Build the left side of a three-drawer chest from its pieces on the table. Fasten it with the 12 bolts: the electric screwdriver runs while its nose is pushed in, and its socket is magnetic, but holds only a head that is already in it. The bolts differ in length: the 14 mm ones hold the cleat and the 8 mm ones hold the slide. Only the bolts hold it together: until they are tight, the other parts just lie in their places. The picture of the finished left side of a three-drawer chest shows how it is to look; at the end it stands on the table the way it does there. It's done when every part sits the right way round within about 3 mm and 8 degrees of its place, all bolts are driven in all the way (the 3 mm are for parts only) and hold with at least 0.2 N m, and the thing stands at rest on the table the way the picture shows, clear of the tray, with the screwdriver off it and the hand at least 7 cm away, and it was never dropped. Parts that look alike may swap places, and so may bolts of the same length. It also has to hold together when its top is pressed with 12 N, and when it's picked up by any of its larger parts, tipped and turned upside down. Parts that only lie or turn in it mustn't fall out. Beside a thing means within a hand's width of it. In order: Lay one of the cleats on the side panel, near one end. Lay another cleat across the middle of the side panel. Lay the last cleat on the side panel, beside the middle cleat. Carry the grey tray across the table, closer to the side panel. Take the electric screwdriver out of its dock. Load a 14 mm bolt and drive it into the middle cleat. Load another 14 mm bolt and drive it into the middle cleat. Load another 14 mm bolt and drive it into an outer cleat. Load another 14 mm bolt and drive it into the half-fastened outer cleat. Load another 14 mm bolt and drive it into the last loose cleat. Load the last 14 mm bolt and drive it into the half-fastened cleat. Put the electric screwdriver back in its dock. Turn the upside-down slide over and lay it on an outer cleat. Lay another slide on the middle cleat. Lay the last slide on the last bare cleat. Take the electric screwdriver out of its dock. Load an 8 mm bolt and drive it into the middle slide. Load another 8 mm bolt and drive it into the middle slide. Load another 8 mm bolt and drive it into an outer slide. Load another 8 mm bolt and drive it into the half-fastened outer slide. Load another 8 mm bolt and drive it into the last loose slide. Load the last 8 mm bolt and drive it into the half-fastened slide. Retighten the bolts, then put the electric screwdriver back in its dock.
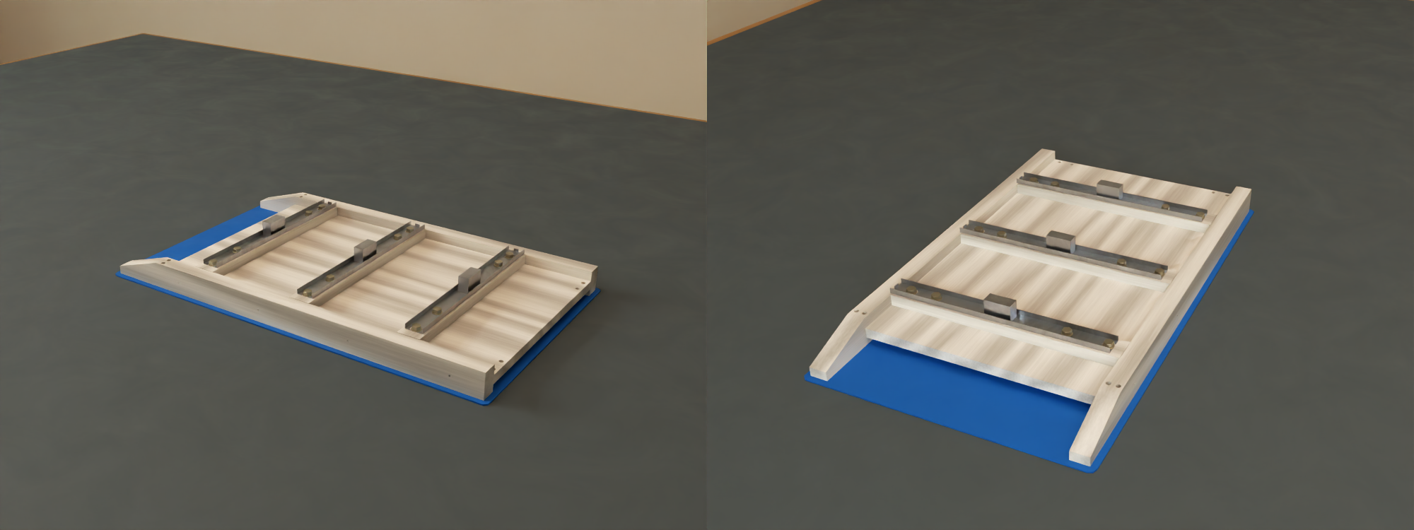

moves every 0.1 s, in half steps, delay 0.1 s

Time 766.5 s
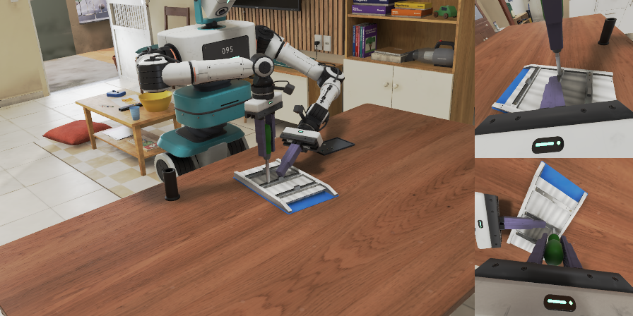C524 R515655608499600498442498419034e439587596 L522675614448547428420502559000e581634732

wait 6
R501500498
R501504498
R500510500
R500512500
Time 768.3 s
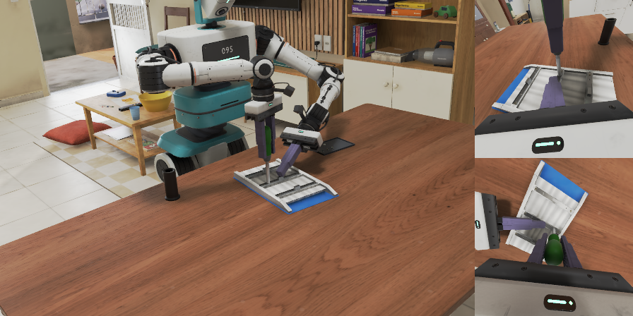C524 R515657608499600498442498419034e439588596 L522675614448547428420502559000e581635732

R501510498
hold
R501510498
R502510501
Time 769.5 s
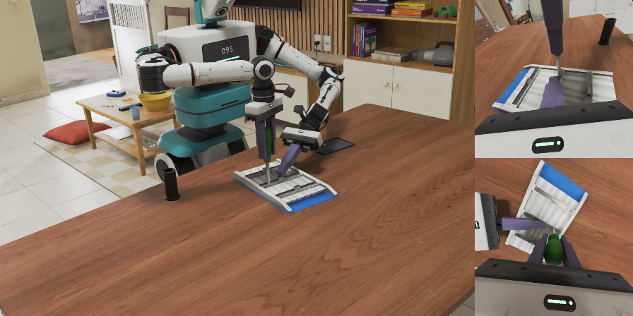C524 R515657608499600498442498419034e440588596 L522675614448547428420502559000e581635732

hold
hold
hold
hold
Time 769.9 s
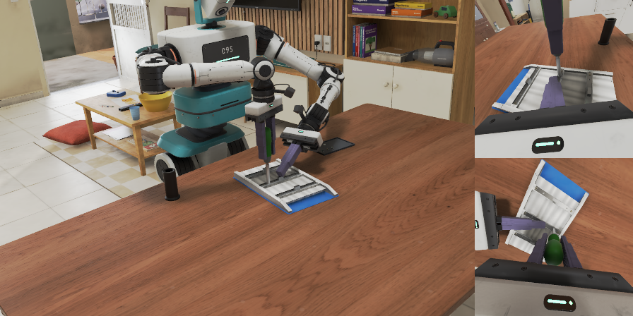C524 R515658608499600498442498418034e439588596 L522675614448547428420502559000e581635732

R500512500
hold
hold
R500510500
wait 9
Re500584497
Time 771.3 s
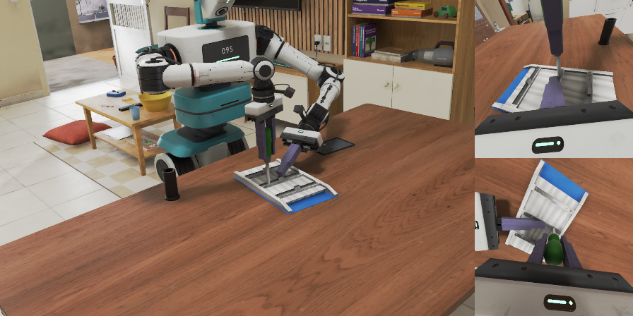C524 R515658608499600498442498419034e439588596 L522675614448547428420502559000e581635732

hold
L500512500
L502510501
hold
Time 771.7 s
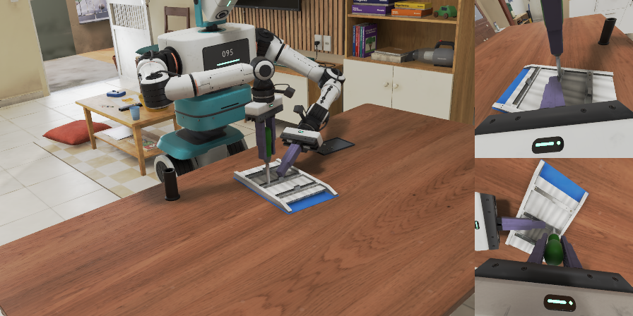C524 R515658608499600498441498419034e440598595 L522675614448546428420502559000e582636732

R500510500
R500504500
R500498500
R500500500
R500502500
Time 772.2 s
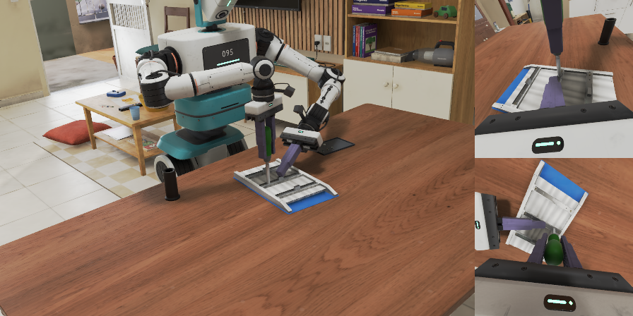C524 R515657608499600498441498419034e440598595 L522675614448547428420502559000e582636732

hold
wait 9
R502500501
R502494501
R502486501
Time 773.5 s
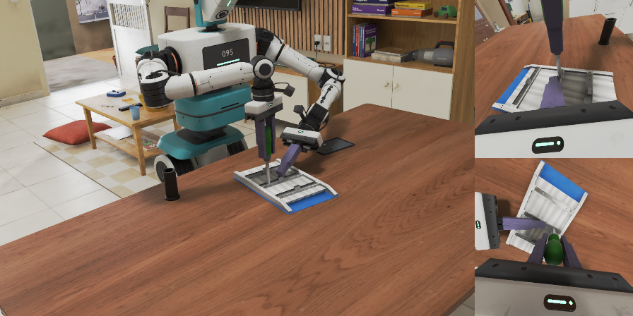C524 R515657608499600498441498419034e440598595 L522675614448547428420502559000e582636732

R500480500 L500510503
R501480498
R500486497
R501490498 L500500503
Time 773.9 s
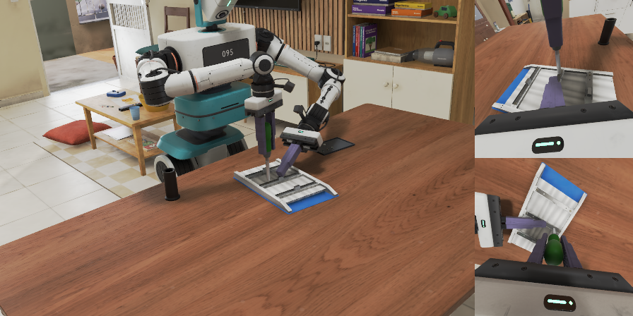C524 R515653608499600498442498419034e440596595 L522675614448547428420502559000e582636732

L500490503
L502488501
L502492501
L500498500
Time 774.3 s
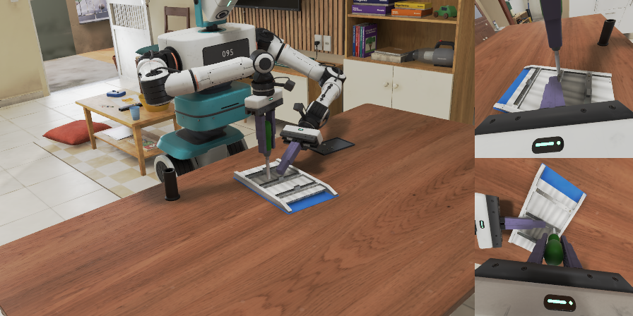C524 R515652608499600498442498419034e440596595 L522673614448548429420502559000e582635732

hold
hold
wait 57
R499496502 L500496500
R499488502 L502486501
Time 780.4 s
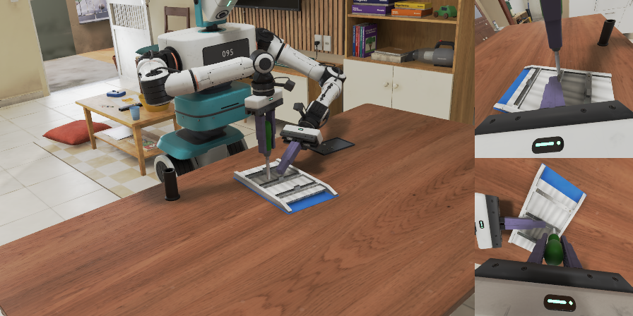C524 R515653608499600498441498419034e440596595 L522673614448548429420502559000e582634732

R500474503 L506480508499502492500
R507458511 L521484522498506477500
R515448526 L532490537494512464500
R527448549 L540500552494518454500
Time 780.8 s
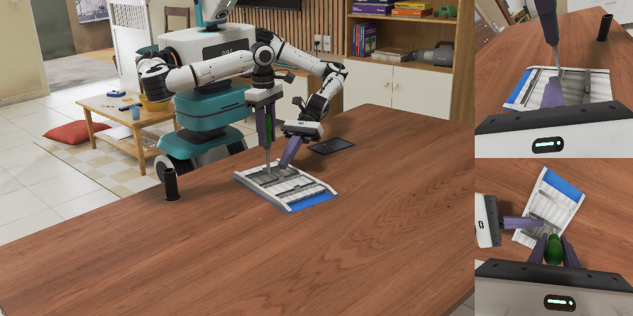C524 R515647609499600498441498419034e441593596 L524670616451551429421509561000e585631733

R535452565e549462520 L545506558496522445514
R539452572e549448525 L548506558497524443507e523452529
R539452572 L548506558499528445500
R541454573 L549506556501530446500
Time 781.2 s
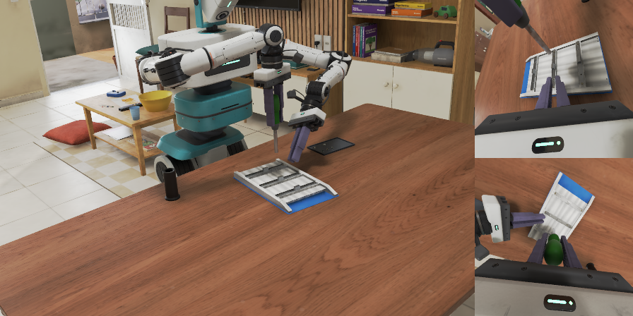C524 R524635624499600498441498419034e451585600 L536671630465567434445542572014e590622741

R540456567e550462534 L548508558505530447494
R537460556e539450535 L548506561506532448500
R528470544 L549504564508534450500
R517480530 L547506565512536451500
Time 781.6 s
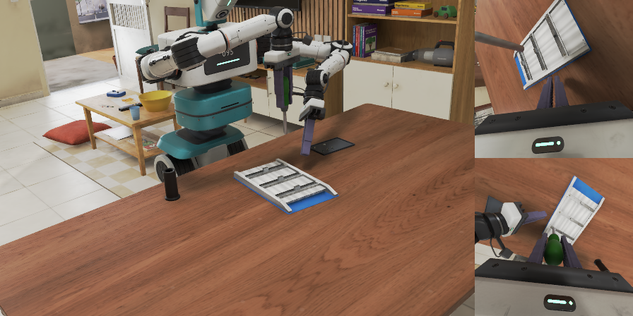C524 R532626638499600498441498419034e463575608 L546672643480580443485555582006e592613747

R510488516 L547506565514536452503
R503494505 L549506564515538453500
L550506565519540456500
R500498500 L550504565520540457500e502470517
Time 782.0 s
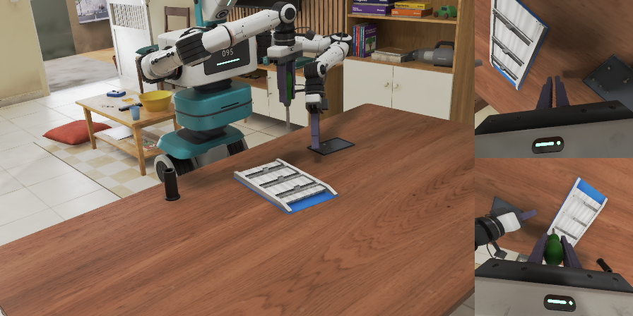C524 R534624641499600498441498419034e466573611 L556673656495588453523547585008e593607752

L549502564522540461500
L547502562523540462500
L542508558524538465505
L537516546523530472500
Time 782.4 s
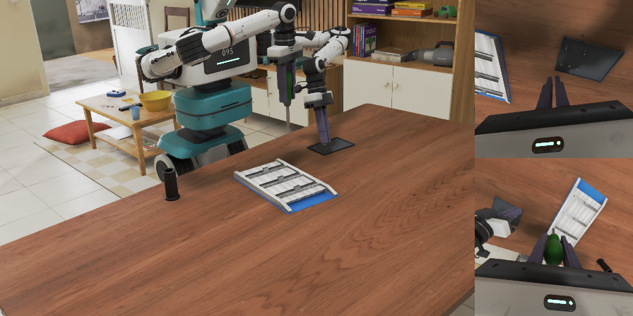C524 R534624641499600498441498419034e466573610 L568674671513594468563517576008e593601757

L527522533517520483500
L513522516508510491500
L503518505503502497497
L500510500
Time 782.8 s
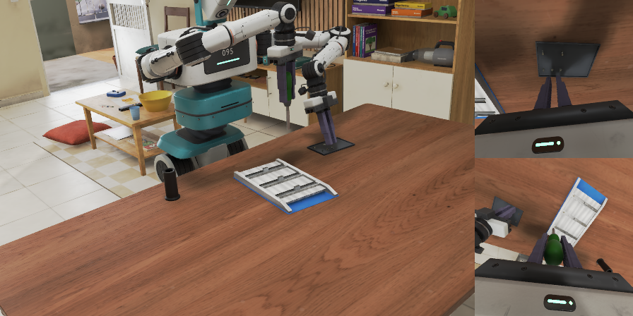C524 R534624641499600498441498419034e466573610 L573678677520595475574502568013e593601758

L500504500500500500500
L500500500500500500507
hold
hold
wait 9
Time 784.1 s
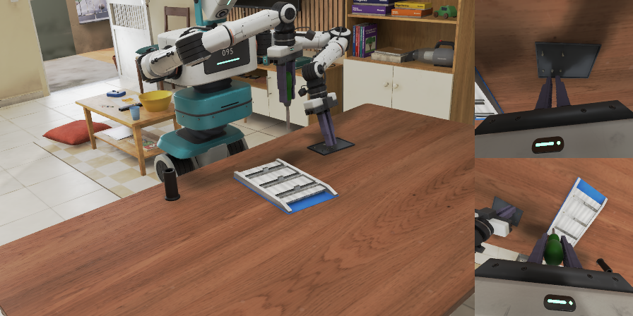C524 R534624641499600498441498419034e466573610 L573679677520595475573502568010e593602758

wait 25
L500502500498502499500
L498504499495502496500
L498506499491504492500
L501510496487508487500
L500512497487508487500
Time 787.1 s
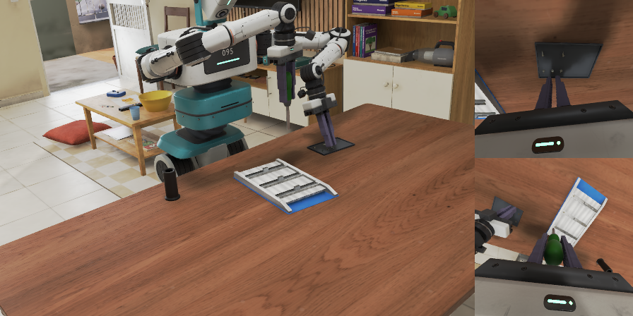C524 R534624641499600498441498419034e466573610 L573680677523593471575502566010e593603759

L500512497491504492500
L498512499
L500510500
L500506500
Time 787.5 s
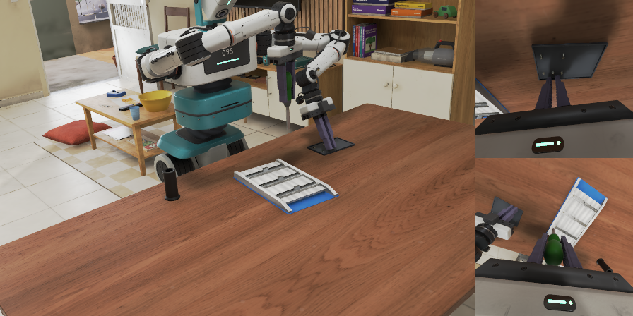C524 R534624641499600498441498419034e466573610 L573683676527590465577502563010e593605761

hold
hold
L500500500500500500497
hold
L500500500500500500504
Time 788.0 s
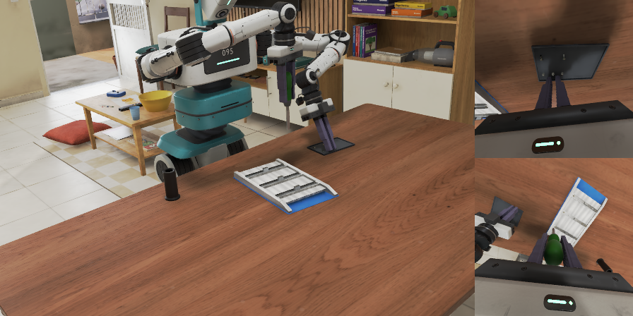C524 R534624641499600498441498419034e466573610 L573683676527590465577502563010e593606761

hold
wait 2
L499500502
L497500503
L496500505
